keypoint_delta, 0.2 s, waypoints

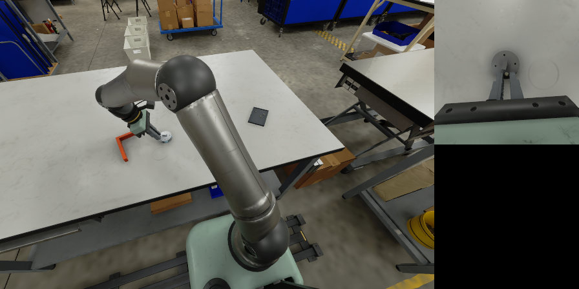R -254 519 441, 36 93 9, 23 0 -97, 11. Base. Camera 548, 0 80 60, 100 0 0

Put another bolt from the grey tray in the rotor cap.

R495480500 B500499500
